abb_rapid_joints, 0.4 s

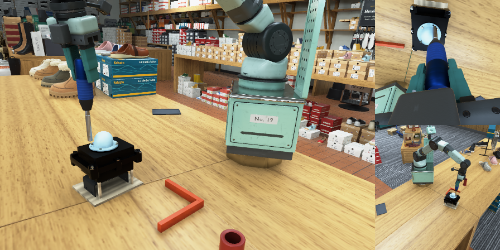R joints -34 44 17 72 -18 76 -23, 418 329 297, -5 -20 -98, 97 -25 0, 34. Camera 81 870 389, 17 -93 -32, -98 -19 4
MoveAbsJ [-33.9,44.5,16.6,71.6,-17.8,76.4,-22.7], vmax, fine, tool0;
g_MoveTo 33.7;

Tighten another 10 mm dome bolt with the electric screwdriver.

MoveAbsJ [-36.7,42.7,16.9,74.9,-17.6,74.8,-19.0], vmax, fine, tool0;
g_MoveTo 23.9;
